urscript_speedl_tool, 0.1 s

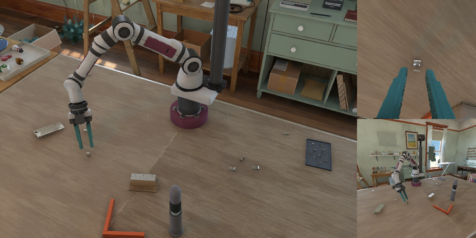R -369 908 866, 10 91 -41, 97 0 23, 29. Camera 1718, -1 67 75, 100 1 0

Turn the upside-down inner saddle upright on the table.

speedl(in_tool([0.009, 0.000, 0.020, 0.00, 0.00, 0.00]), a=5)
rq_move(162)
